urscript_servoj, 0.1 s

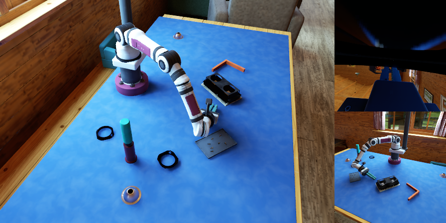R joints 33 82 60 21 110 -3, 437 -42 18, 8 94 -34, -100 8 0, 6. Camera 486 -901 814, -22 67 -71, 95 31 0
servoj([0.5731, 1.4291, 1.0456, 0.3601, 1.9145, -0.0464])
rq_move(236)

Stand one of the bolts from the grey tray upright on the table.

servoj([0.5738, 1.4351, 1.0413, 0.3597, 1.9137, -0.0474])
rq_move(253)
